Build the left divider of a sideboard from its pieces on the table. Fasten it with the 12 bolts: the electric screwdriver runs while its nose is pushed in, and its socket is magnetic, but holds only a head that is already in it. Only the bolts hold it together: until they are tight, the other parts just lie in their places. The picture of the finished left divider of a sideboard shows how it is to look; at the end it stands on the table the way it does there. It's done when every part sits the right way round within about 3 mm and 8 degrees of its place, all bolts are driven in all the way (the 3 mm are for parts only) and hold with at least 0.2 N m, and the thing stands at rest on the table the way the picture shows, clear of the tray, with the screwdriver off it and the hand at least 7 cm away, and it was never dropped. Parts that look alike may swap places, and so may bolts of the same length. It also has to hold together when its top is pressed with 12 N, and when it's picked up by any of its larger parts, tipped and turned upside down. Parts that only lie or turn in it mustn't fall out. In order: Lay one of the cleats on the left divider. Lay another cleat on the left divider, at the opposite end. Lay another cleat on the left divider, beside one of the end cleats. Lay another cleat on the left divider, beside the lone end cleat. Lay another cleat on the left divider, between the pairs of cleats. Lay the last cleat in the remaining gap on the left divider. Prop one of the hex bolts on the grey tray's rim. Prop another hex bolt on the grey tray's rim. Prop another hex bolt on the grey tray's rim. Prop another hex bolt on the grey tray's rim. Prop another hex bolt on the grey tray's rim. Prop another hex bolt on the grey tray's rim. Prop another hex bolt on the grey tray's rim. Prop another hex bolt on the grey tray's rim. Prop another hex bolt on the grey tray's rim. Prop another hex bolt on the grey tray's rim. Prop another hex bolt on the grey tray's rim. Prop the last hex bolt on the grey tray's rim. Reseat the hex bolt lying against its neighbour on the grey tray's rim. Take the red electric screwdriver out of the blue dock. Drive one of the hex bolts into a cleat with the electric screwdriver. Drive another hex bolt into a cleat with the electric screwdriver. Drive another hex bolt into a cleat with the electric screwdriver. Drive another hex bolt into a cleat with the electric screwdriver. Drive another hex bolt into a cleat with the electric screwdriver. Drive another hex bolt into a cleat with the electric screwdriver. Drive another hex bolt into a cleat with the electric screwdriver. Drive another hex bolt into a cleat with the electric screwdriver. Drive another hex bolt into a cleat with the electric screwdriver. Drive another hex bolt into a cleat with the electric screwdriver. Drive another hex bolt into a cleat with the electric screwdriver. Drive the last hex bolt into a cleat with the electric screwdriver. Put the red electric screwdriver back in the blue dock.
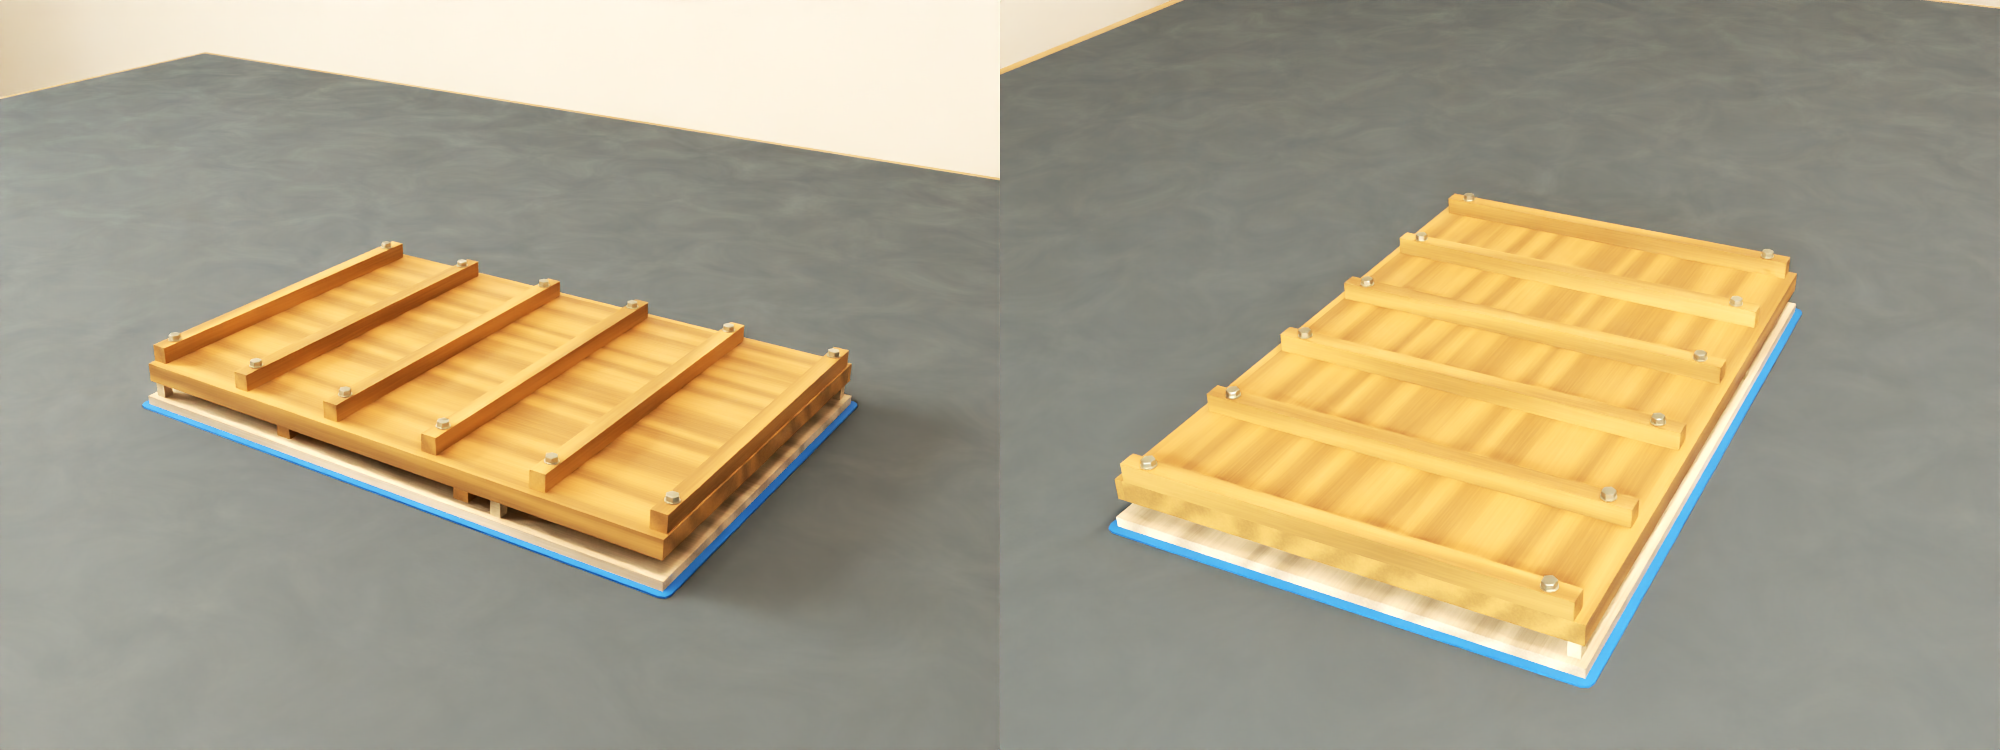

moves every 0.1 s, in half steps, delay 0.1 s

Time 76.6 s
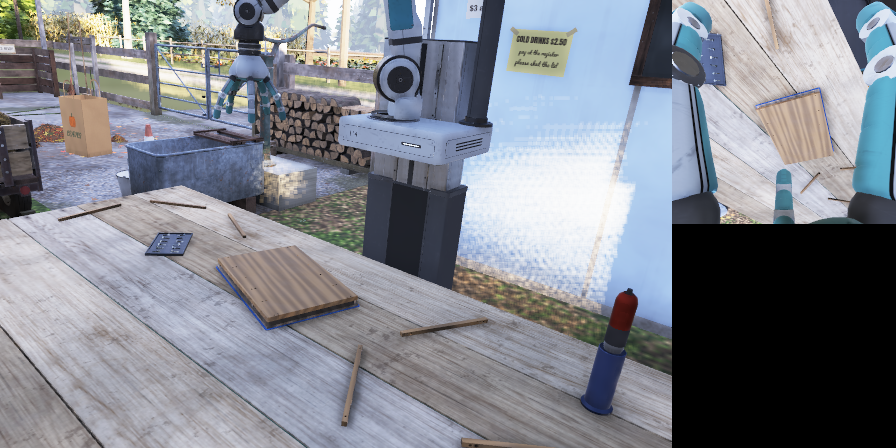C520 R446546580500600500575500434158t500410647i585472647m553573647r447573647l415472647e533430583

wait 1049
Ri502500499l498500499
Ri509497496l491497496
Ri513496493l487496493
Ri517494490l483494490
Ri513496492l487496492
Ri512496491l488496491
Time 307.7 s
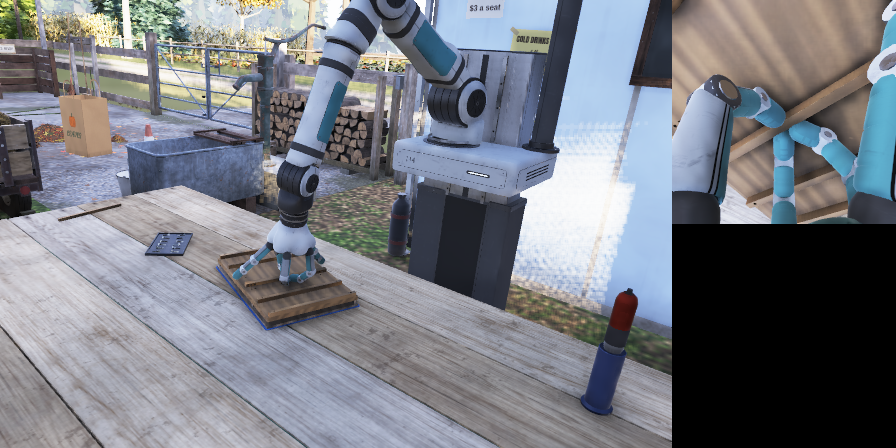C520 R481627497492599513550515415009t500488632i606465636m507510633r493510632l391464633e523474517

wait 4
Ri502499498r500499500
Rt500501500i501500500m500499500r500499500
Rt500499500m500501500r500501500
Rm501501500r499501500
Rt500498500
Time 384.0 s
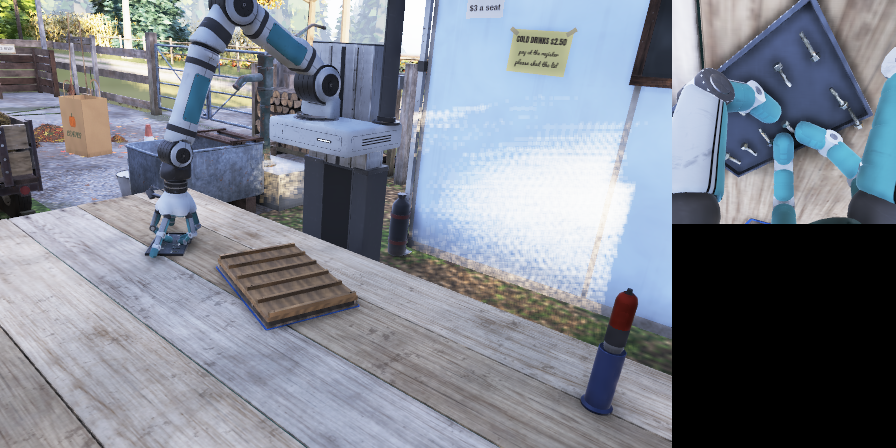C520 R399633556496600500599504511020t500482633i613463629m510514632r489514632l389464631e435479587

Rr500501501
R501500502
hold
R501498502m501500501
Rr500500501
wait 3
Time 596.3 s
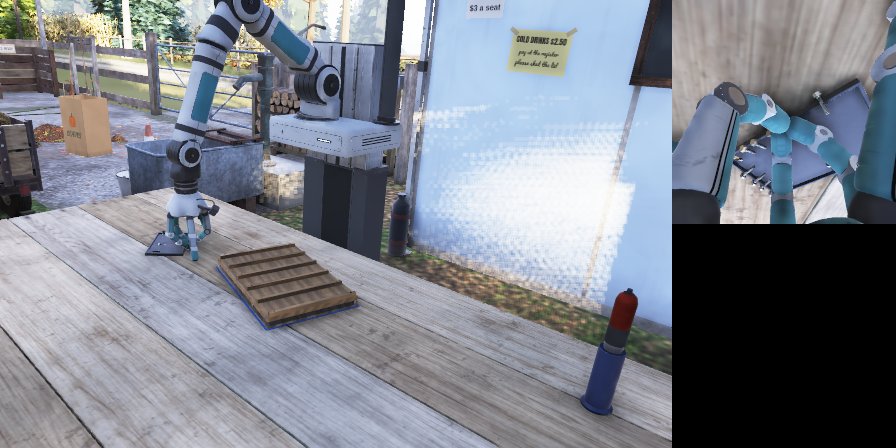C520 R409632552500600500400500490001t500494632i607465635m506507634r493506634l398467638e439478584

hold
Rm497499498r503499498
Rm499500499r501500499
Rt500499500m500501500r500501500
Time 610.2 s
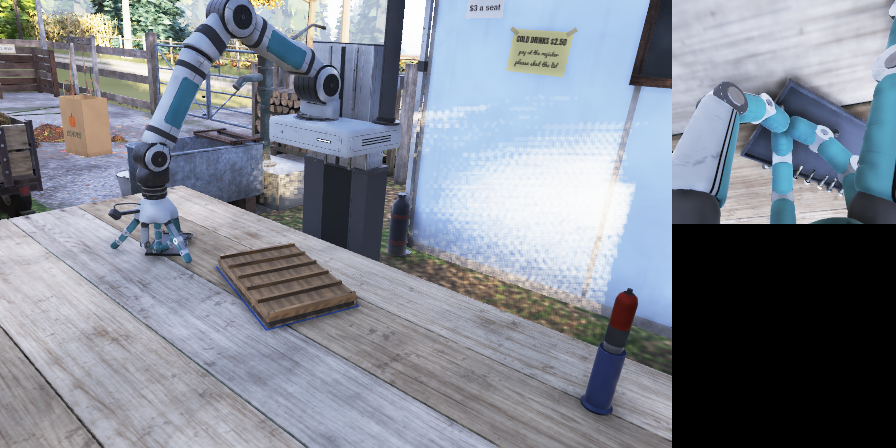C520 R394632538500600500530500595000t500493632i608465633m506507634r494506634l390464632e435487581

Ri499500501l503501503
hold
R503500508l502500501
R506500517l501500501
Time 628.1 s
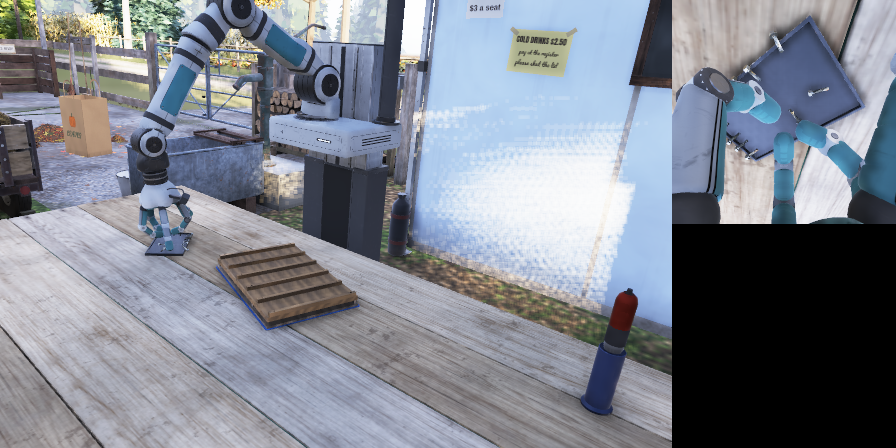C520 R396625549510599505401511494020t500482632i612464629m511515633r490514632l388464629e434481587

R497482499498484501500
R493474498498466501500
R487484494496444501500
R485502493494428502500
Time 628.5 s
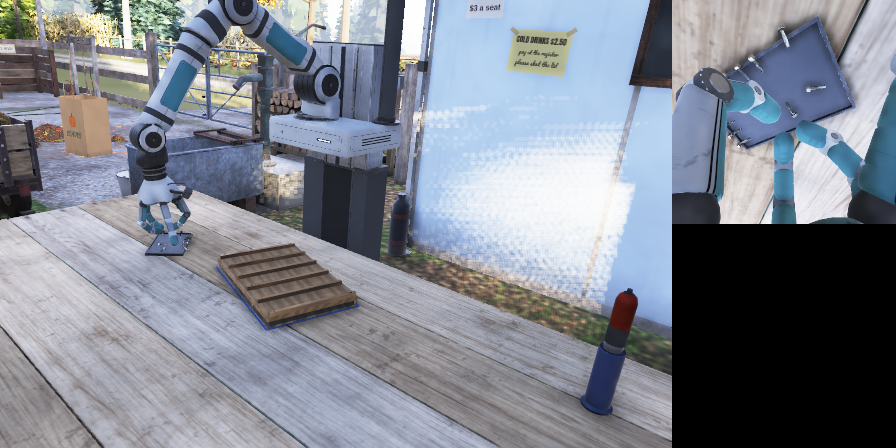C520 R395622549509599506402510481020t500482632i612464629m511515633r490514632l388464629e435479587

R485510493494422502500
R485510493494422500500
R487508492493422498500
R487510492493424498500
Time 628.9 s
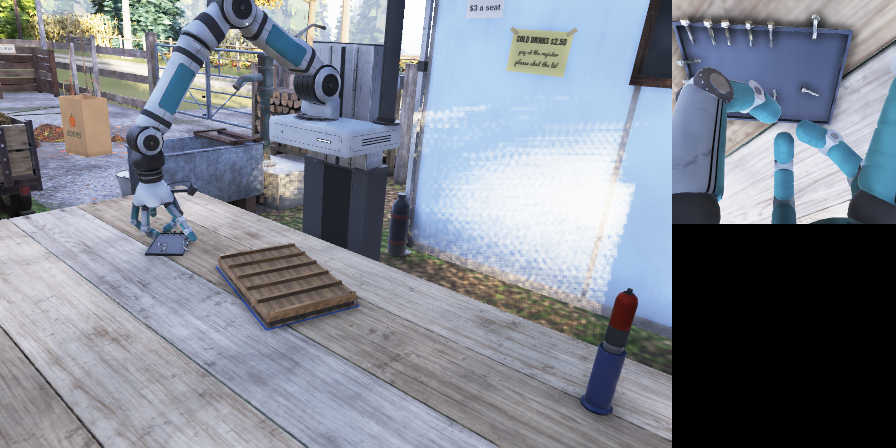C520 R392623547505600505428508431020t500482632i612464629m511515633r490514632l388464629e434481586

R488508496495436498500
R490504497497454499500
R497500499498476501500
hold
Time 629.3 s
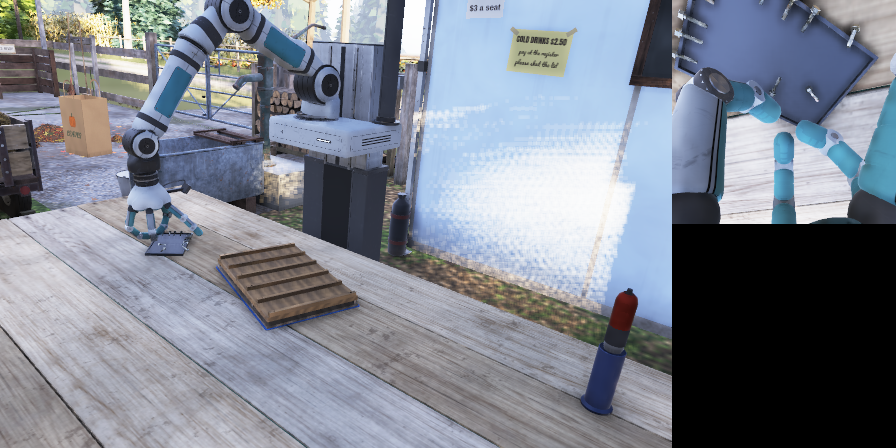C520 R389625545505600504471505405020t500482632i612464629m511515633r490514632l388464629e433483586

R501498502
hold
hold
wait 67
R510504499
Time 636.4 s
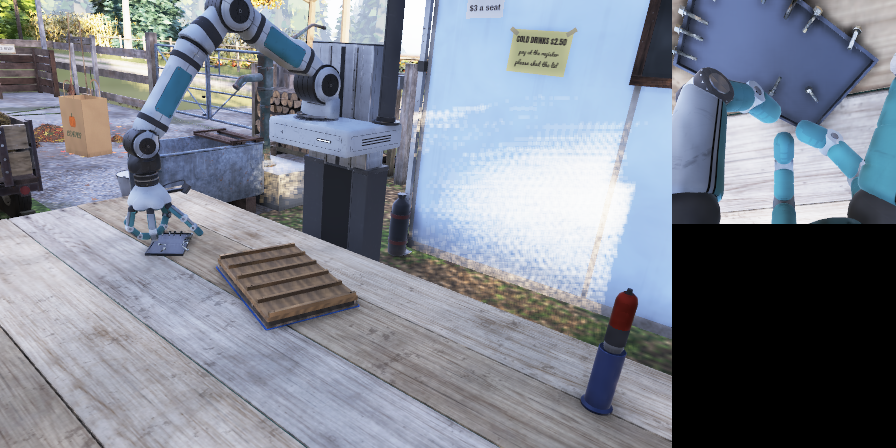C520 R389625545504600504471505404020t500482632i612464629m511515633r490514632l388464629e433483586

R527514493
R533522491
R527520493
R518516496
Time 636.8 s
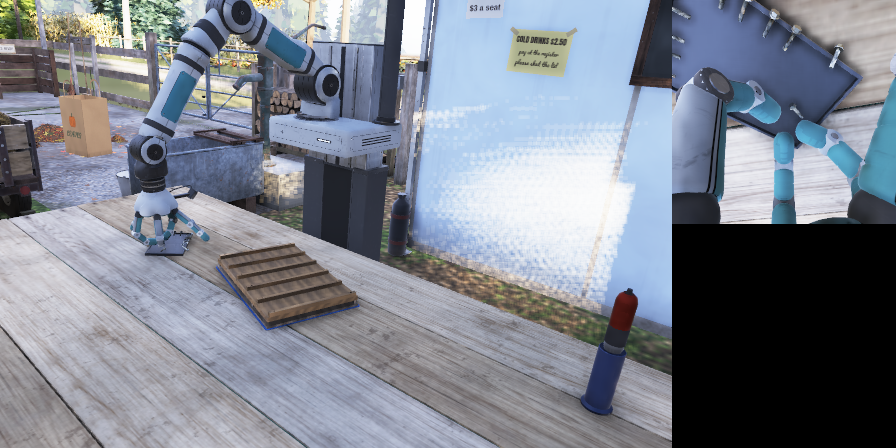C520 R394629543504600504472505404020t500482632i612464629m511515633r490514632l388464629e434484583

R508512499
R503510501
R499506503
R499504503
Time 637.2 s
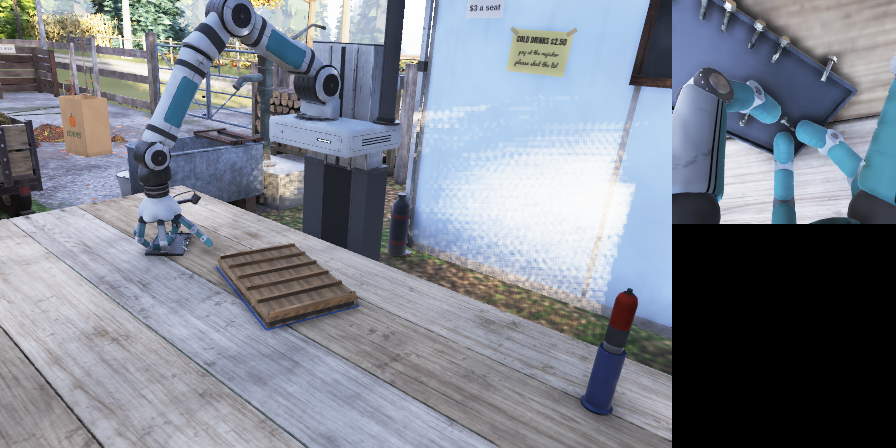C520 R396632543504600504471505404020t500482632i612464629m511515633r490514632l388464629e434486582

R499502503
R499502503
hold
R501498502
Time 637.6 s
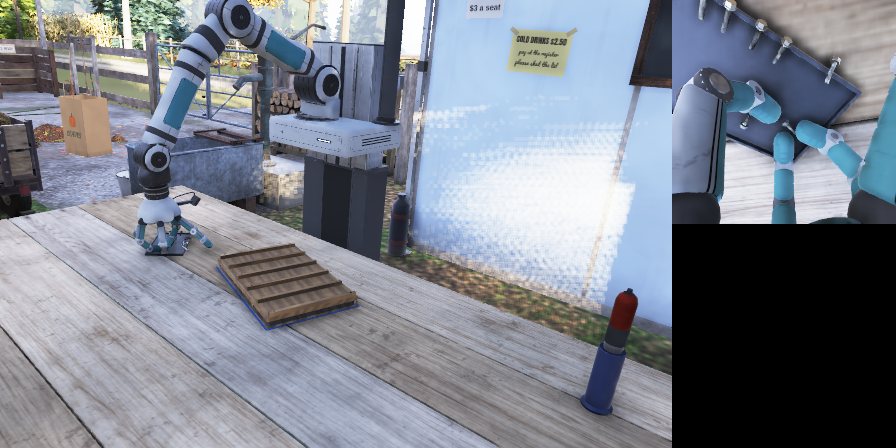C520 R395633543504600504471505404020t500482632i612464629m511514633r490514632l388464629e434487582

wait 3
Rt500502500m498498500r502498500
Rt500504500m497496500r503496500
Rm497496500
Rt500504501m497496500r503496500
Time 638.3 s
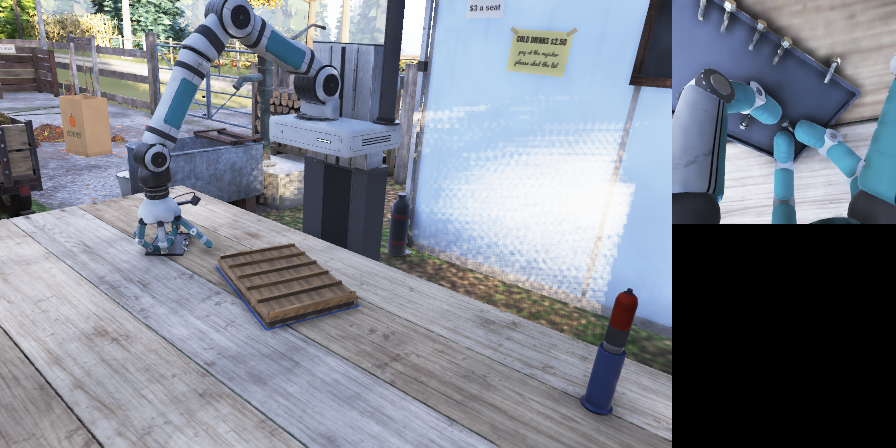C520 R395633543504600504471505404016t500483632i612464629m510513633r491513633l388464629e434487582

Rt500504501m497496500r503496500
Rt500505500m497496500r503496500
Rt500505500m499500500r503496500
Rt500505500r504495501
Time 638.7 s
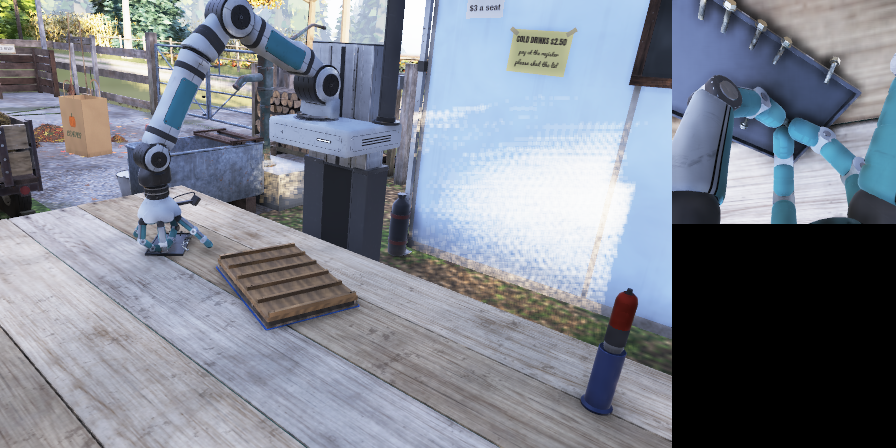C520 R395633543504600504471505404008t500488633i612464629m507509633r493509633l388464629e434487582

Rt500501499m498499498r502499498
Rt500501498i497501503m496496497r502500498l503501503
Ri495501504m496496497l505501504
Rt500502499i494502505m496496498r502499499l506502505
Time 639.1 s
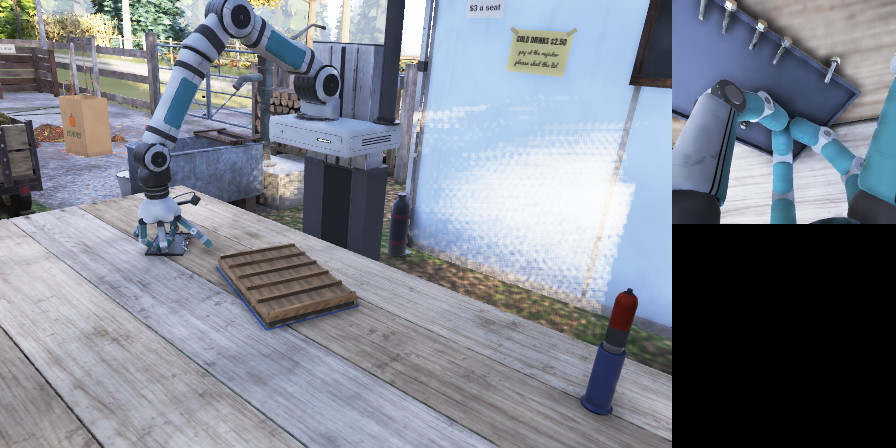C520 R395633543504600504471505404003t500491632i612464630m507509633r494505633l388464629e434487582

Ri494502505l506502505
Ri495501504
Ri496501503l504501503
Ri496501503r503500498l504501503
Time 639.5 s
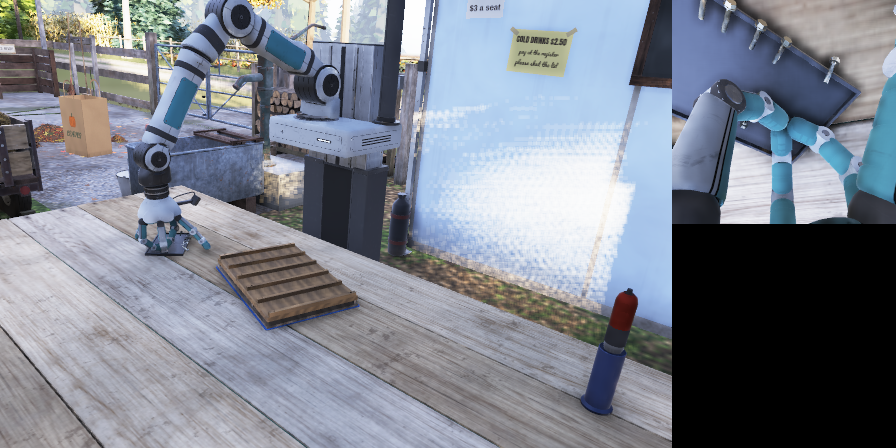C520 R395633543504600504471505404002t500491632i606466635m507508634r494505633l394466635e434487582

hold
R501484504499502498500
R504462505499508498500
R510458511499530503500
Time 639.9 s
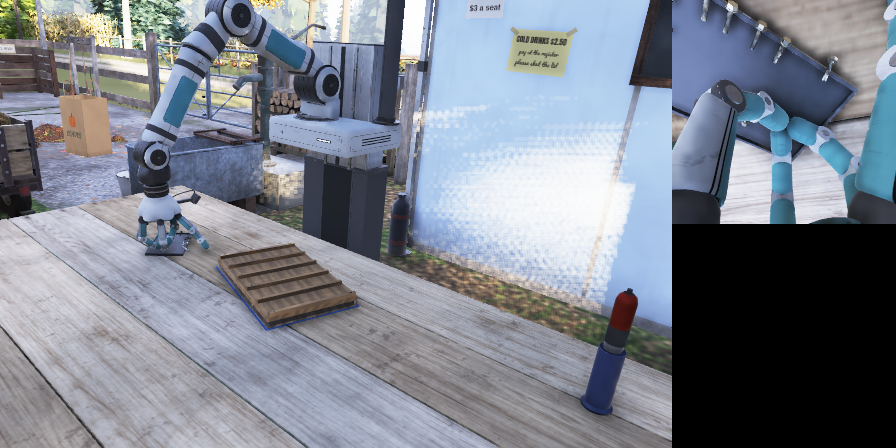C520 R396631543505600504470505405002t500492632i602467638m507508634r494505633l398467638e434486582

R522474520499560503500
R529488524499578503500
R532496525499584504500
R532498525499584504500
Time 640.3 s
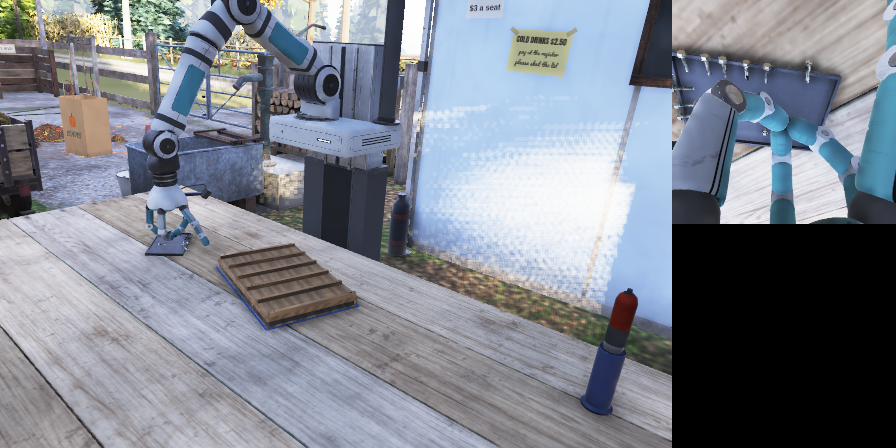C520 R400626547504600501430503428002t500492632i602467638m507508634r493505633l398467638e437478586

R532500525499584504500r504500498
R526504521501574504500
R520508516501558502500
R512508511501536502500
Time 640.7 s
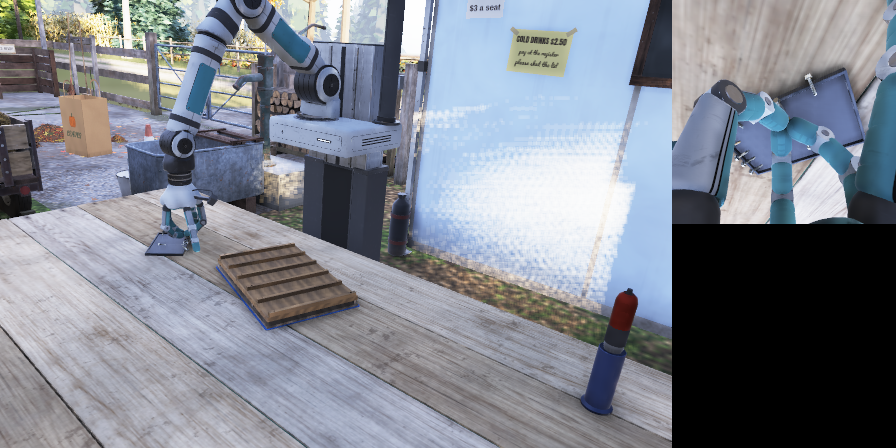C520 R406627551500600500402500479002t500492632i602467638m507508634r494505633l398467638e440475587

R504502507500516500500
hold
hold
hold
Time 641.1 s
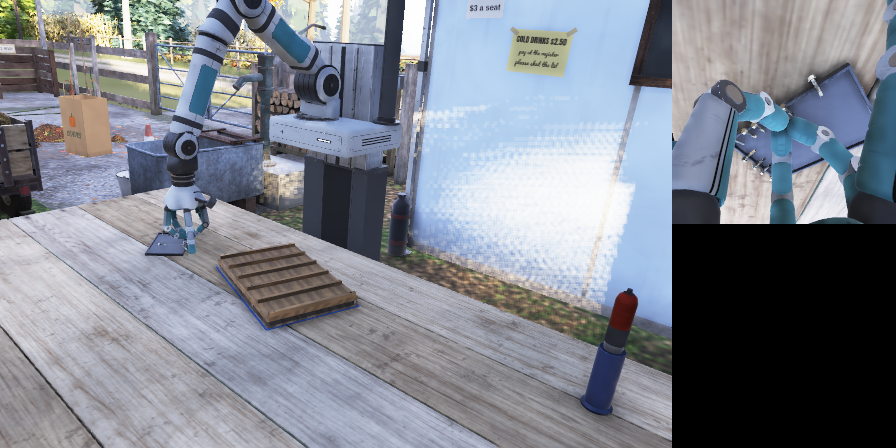C520 R408627552500600500400500491002t500492632i602467638m507508634r493505633l398467638e440474587

hold
hold
hold
hold
hold
hold
hold
Rm496497497
Rr505500498
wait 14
R502502495
R508508480
R510514473
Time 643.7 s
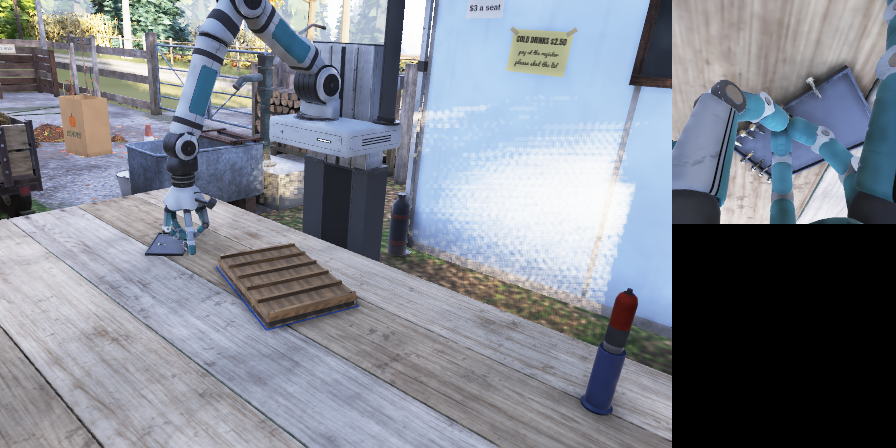C520 R408628551500600500400500491002t500492632i602467638m507508634r494505633l398467638e440475586

R506516481
R504514492
R500508500499502503500
R501506504
